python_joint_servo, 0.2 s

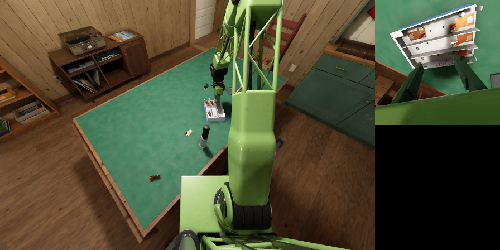R joints 0 42 116 -12 33 -81, 733 -28 95, -16 -12 -98, 98 4 -17, 69. Torso joints 638. Base. Head 0 54. Camera 13 194 790, 59 0 -81, 0 -100 0
arm.servo_j([-0.001, 0.733, 2.020, -0.215, 0.568, -1.421])
arm.gripper.move(0.069)
torso.move(0.638)
base.move(0.000, 0.000, 0.000)
head.move(-0.001, 0.944)

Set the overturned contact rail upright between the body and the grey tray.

arm.servo_j([-0.072, 0.740, 2.040, -0.411, 0.677, -1.163])
arm.gripper.move(0.072)
